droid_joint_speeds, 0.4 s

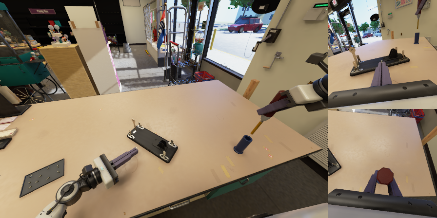R joints -28 68 62 122 78 -99 17, 376 -506 277, 49 -5 -87, -10 -99 0, 30. L joints 2 36 -32 101 -71 26 -81, 465 48 57, 51 -84 -20, -85 -52 0, 2. Torso joints 349. Base. Head -14 40. Camera 153 -21 569, 75 -19 -64, -25 -97 0

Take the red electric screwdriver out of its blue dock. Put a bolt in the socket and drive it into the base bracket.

[0.04, 0.05, 0.04, -0.03, 0.05, -0.06, 0.02, 1.00, 0.00, 0.00, 0.00, 0.00, 0.00, 0.00, 0.00, 1.00, 0.000, 0.000, 0.000, 0.000, 0.00, 0.00]
